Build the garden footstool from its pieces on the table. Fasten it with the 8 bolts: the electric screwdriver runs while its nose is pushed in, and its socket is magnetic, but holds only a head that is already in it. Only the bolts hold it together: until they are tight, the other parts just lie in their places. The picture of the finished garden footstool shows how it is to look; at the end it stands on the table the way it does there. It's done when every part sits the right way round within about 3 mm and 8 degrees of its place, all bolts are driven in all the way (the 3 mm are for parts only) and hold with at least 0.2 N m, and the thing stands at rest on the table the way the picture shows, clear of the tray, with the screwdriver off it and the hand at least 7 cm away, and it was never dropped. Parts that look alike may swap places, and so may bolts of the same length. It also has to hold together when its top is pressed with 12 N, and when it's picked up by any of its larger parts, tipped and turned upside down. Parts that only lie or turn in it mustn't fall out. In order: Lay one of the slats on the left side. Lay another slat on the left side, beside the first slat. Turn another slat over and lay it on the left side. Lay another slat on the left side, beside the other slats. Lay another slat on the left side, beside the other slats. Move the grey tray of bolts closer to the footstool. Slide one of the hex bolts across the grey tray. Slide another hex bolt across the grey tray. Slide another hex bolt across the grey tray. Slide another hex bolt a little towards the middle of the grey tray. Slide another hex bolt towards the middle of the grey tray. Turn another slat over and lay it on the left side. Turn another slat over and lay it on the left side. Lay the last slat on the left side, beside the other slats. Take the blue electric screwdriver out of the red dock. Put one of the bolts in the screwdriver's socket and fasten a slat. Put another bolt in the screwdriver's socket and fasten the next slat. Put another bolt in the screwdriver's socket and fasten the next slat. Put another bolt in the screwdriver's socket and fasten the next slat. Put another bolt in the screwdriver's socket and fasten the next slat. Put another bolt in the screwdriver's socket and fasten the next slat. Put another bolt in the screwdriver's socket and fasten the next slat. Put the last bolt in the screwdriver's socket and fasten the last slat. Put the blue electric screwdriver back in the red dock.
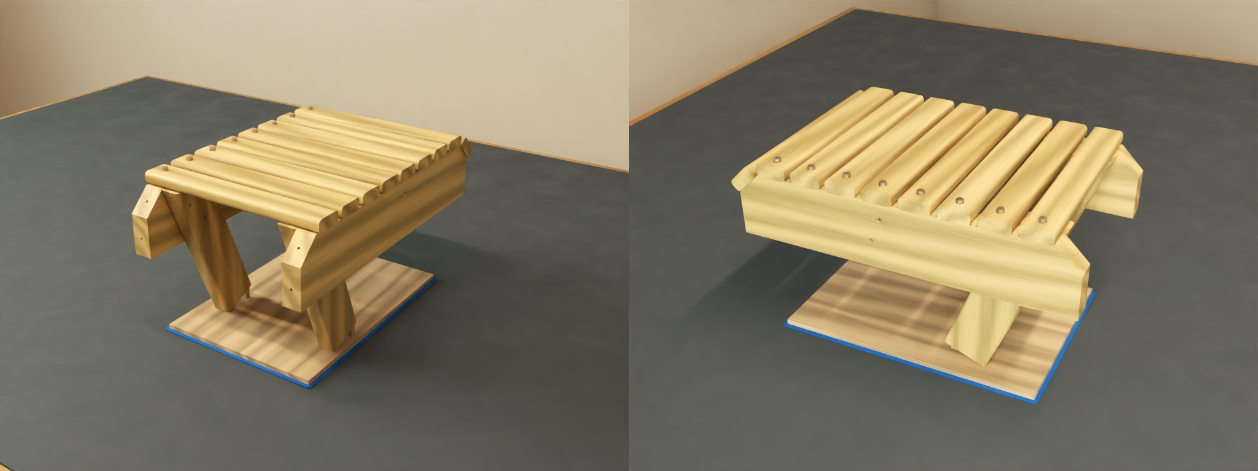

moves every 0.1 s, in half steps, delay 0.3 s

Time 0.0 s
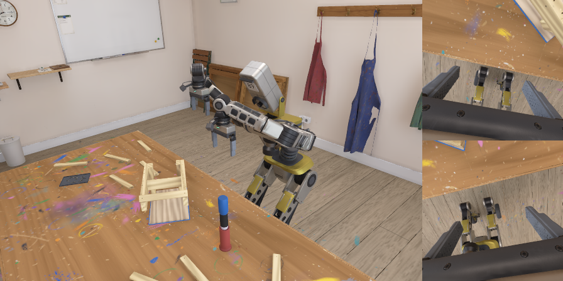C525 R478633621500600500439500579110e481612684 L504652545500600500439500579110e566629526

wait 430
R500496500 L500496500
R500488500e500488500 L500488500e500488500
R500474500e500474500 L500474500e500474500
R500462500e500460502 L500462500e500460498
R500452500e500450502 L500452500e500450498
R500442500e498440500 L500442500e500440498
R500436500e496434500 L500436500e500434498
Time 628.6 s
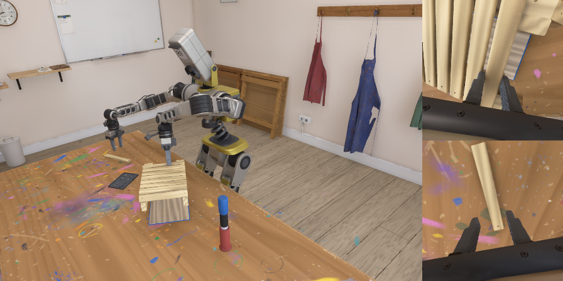C525 R346699662500600500547500588046e392647718 L440676563505595468488533594029e484595534

hold
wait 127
L500498500
L500490500
L502476498500498500500
L509458487502490504500
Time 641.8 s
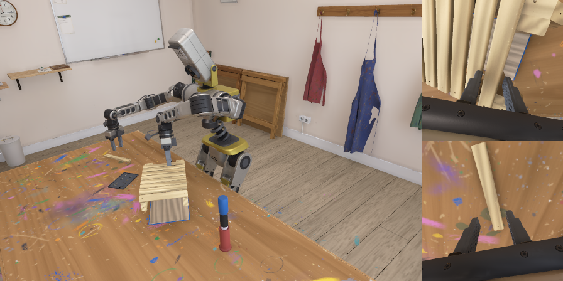C525 R346699662500600500547500588046e392647718 L439676563504595468488533594037e484595534

L520442475505480508509
L533440458509468511500
L544448447511458513500e598484471
L552458438511452513500
L554464436511448513500
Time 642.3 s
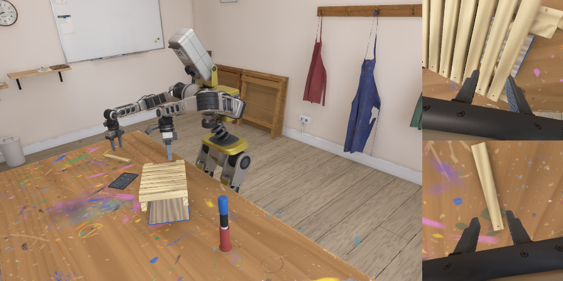C525 R346699662500600500547500588046e392647718 L442666559504595471477530593046e491592532

L554474438513446511500
L552480438513446511500
L552482436513446509500
L554482436513446507500
L552482438513448507500e575524505
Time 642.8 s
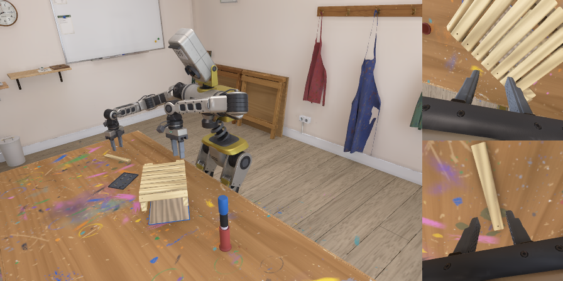C525 R346699662500600500547500588046e392647718 L456656543502599483435514575046e518592525

L546484441510452505500
L539486449510458503500
L531490458508466501500
L522494470504478500500
L513496483502486500500
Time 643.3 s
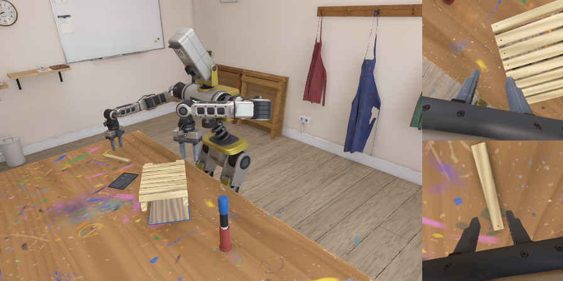C525 R346698662500600500547500588046e392647718 L469651527500600495407502537046e540600525

L505498492
hold
L500500500500500500500
hold
hold
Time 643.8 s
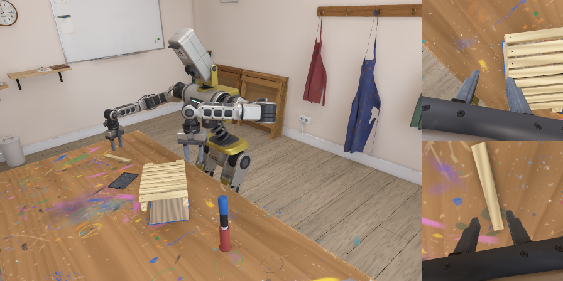C525 R346699662500600500547500588046e392647718 L474650521500600499402500522046e545603526

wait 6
R500506500
R502512500
R502526500
R502542500
R502554500
R500556500
R500550500
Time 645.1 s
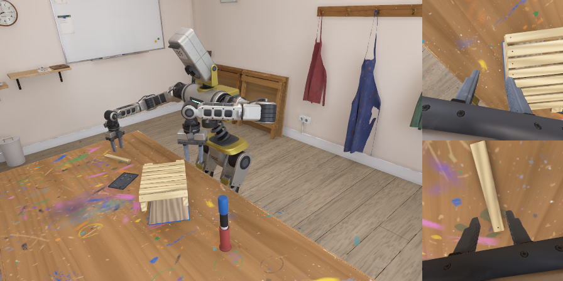C525 R346701662500600500547500588046e392648718 L474650521500600499402500522046e545603526

R500540500
R498526500
R500518500
R500510500
R500504500
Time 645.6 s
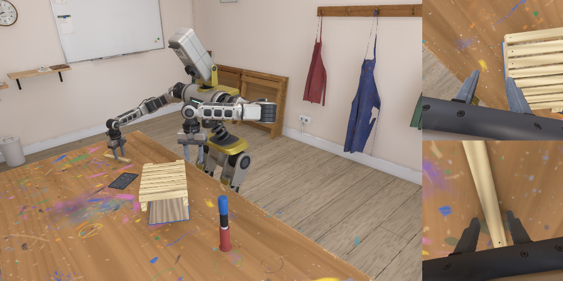C525 R347715662501600500547500588046e393652716 L474650521500600499402500522046e545603526

hold
R500500500500500500460
R500500500500500500460
R500500500500500500472
hold
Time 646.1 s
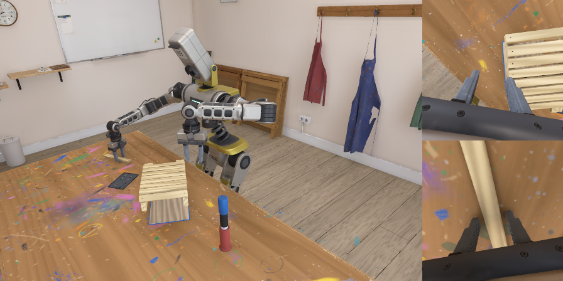C525 R346717662500600500547500588046e394653716 L474650521500600499402500522046e545603526

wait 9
R502496500
R504484498
R511470489500498500500
R530452470498494500500e498496504
R549442452496490500500
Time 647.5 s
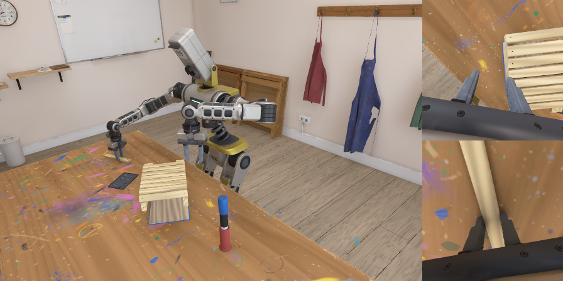C525 R347717662500600500547500588027e394653716 L474650521500600499402500522046e545603526

R562442439494488498500
R569446431492486499500
R575450427492486499500
R575452429494486498500
R573454429494486498500
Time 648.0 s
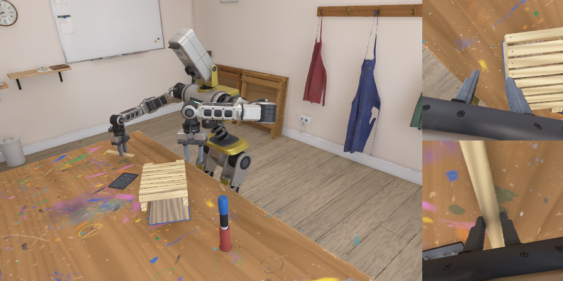C525 R358703651500600497540503591027e393652716 L474650521500600499402500522046e545604526

R573456427492486501500
R575458427492486501500e482508449
R573460429492484499500e476492446
R573462427492484499500e474486440
R573464425492486501500e473480434
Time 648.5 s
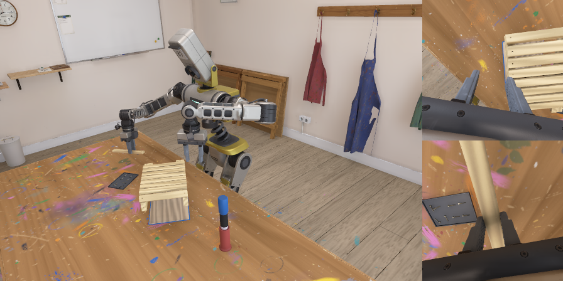C525 R378691632501599490528509595027e390655707 L474650521500600499402500522046e545604526

R577464424492486501500e475476426
R579464424492486501500e480480419
R577464424492484501500e484480413
R577464424490484501500e490476411
R577464424490486501500e495468408
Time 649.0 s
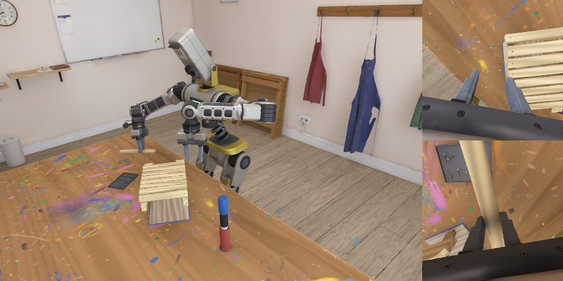C525 R398681612502599484515516598027e383651690 L474650521500600499402500522046e545603526

R577466424492486503500
R577470424492484503500
R577476424492484503500
R577482426490486503500
R571488431490488501500
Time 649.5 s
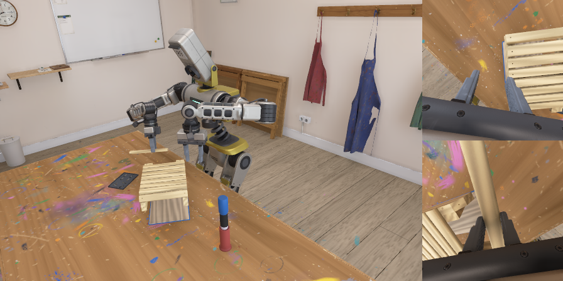C525 R419672592503597477501523597027e381645664 L474650521500600499402500522046e545603526

R558500444492490501500
R541510459496492502500
R522516476 L500500500
R507516491498498500500
R500512500
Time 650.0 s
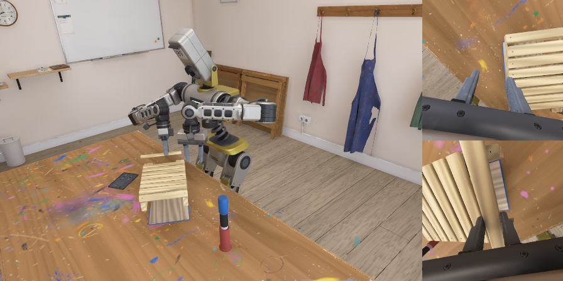C525 R437669574504596471489529595027e390642642 L474650521500600499402500522046e545603526

hold
hold
hold
hold
hold
hold
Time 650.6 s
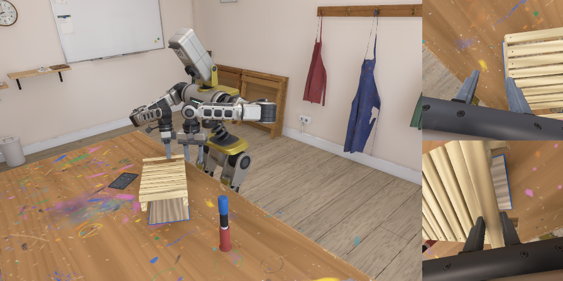C525 R439672572504595470488530595027e392643640 L474650521500600499402500522046e545603526

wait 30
R500500498
R500504498
R502510498
R502514498498500500500
R500514498
R500512498
R500508498
R500506498
R500506500
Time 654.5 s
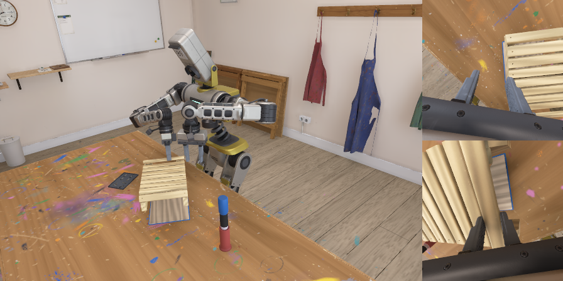C525 R439674572504595469488531594027e392645641 L474650521500600499402500522046e545603526

R500506500
hold
R500504498
hold
hold
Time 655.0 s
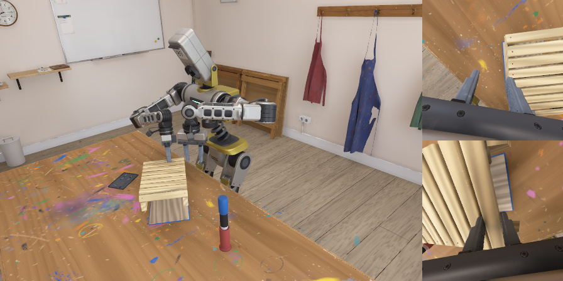C525 R439676571505595469488531594027e392646641 L474650521500600499402500522046e545603526

hold
hold
hold
hold
hold
hold
R500502498
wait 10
R500502500498502500500
hold
hold
hold
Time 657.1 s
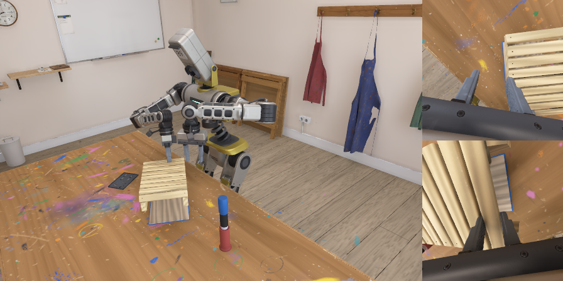C525 R439676571504595469487531594027e392645641 L474650521500600499402500522046e545603526

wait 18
R500500500500502500515
R500500500500502500510
hold
R500500500
hold
hold
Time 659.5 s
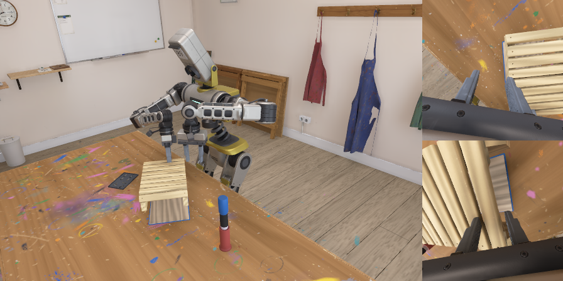C525 R439676571504595469488531594040e392646641 L474650521500600499402500522046e545603526

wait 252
L503500492500494500500
L509498481500486500500
L519498463500472500500
L530496444500456500512
L537496427500442500500
L540496419500436500500e514506505
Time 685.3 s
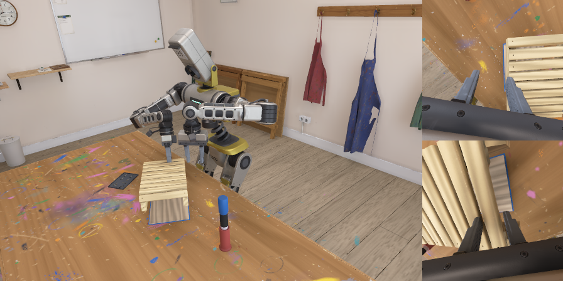C525 R439676571504595469489532594037e392646641 L475650518500600499401500515046e546604526

L542498415500434500500
L544498415500432500500
L546500417500432498500
L546500417498434498500
L542504417498436500500
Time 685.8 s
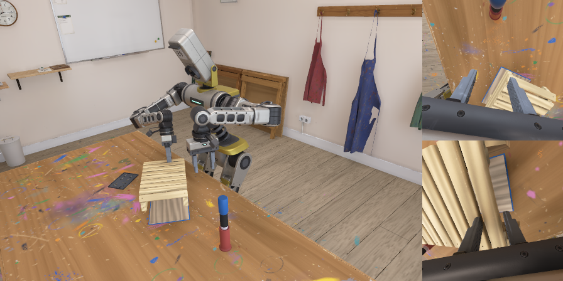C525 R439676572504595469489532594037e392646641 L485649498500600500408500461058e550607527

L541508421498438500500
L535512433498448500500e484490495
L528514448498458498500
L518514467498472500500
L509516481500486500500
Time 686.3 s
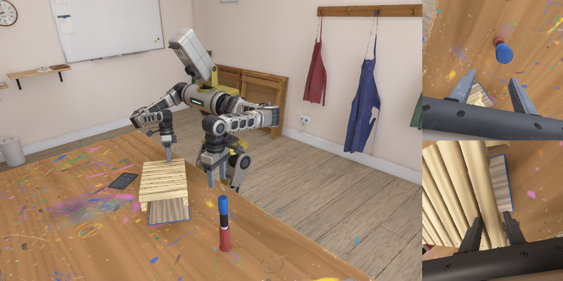C525 R439676571504595469489532594037e392646641 L497650476500600500446500416058e549607526

L503512492
hold
hold
hold
hold
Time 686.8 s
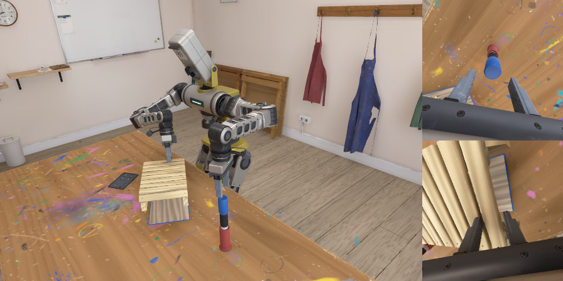C525 R439676571504595469488532594037e392646641 L501653470500600500462500407058e546606525

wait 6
L500506500
L500514500
L500528500
L500542500
L500554500
L500560500
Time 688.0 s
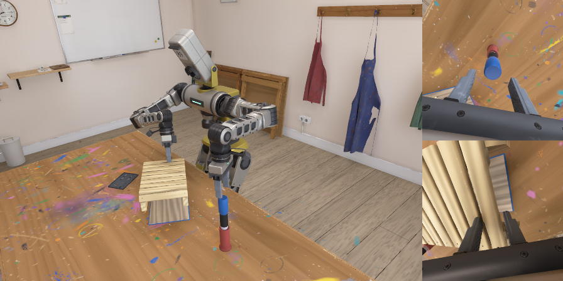C525 R439676571504595469489532594037e392646641 L501655470500600500462500408058e546607525

L502560500
L502556500
L500548500
L498540500
L498528500
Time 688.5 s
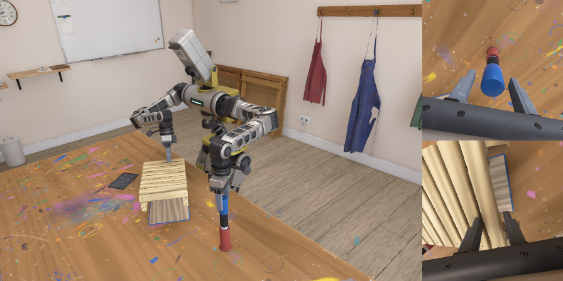C525 R439676571504595469489532594037e392646641 L501669470500600500462500408058e547611525

L500518500
L500508500
hold
L500500500500500500460
L500500500500500500460
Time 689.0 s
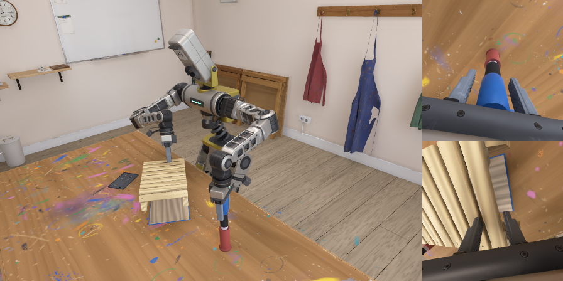C525 R439676571504595469489532594037e392646641 L501678470500600500462500408058e547613525

L500500500500500500460
L500500500500500500490
L500500500500500500490
L500500500500500500490
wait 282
R500490500
R498476500
R488454505502508496500
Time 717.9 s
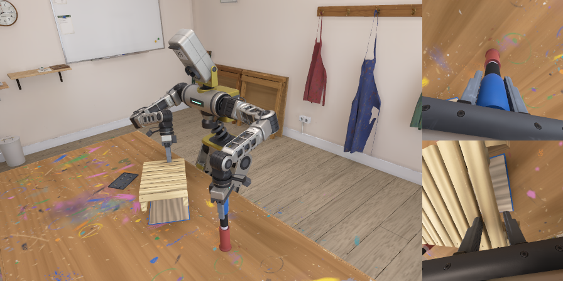C525 R439676571504595469489532594037e392646641 L501679470500600500462500408036e547613525

R473438512504520494500
R453436521507536489500e475450518
R440448528511552485473e464438533
R428464533513564483500e465450543
R422478534515568483500e471468546
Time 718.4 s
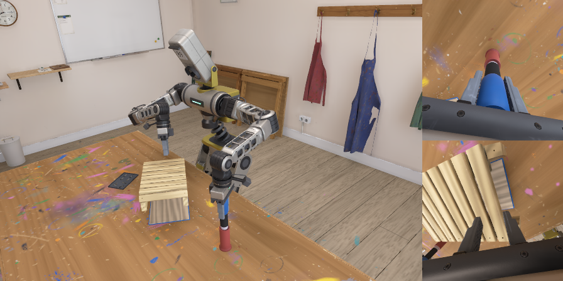C525 R435666573504595470499530595037e390642641 L501679470500600500462500408036e547613525

R420488536513568485500e473468550
R422498538513568487500
R422506538513570489500
R422510536513570489500e483482545
R422520536513568491500 Le502504500
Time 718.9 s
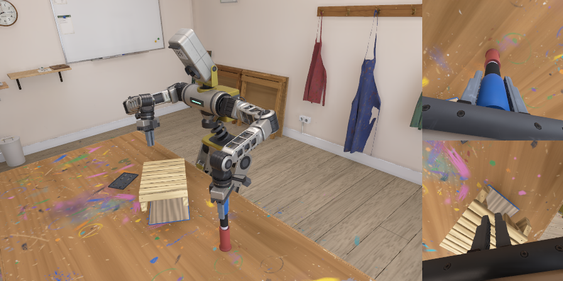C525 R415658582503598479557516581010e382630652 L501679470500600500462500408036e547613525

R422528534512568493500
R426540531512566495500
R428554533512566495500
R432560531512560497500
R438568528510556499500
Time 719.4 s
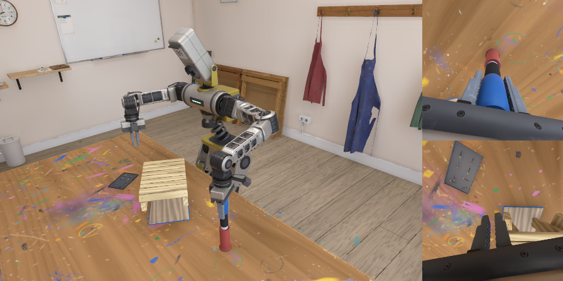C525 R394663592501599490595502531010e378626664 L501679470500600500462500408036e547614525

R448580524508548501500
R455590517506538502500
R469596512504526500500
R483596509502516500500
R492584507500510502500
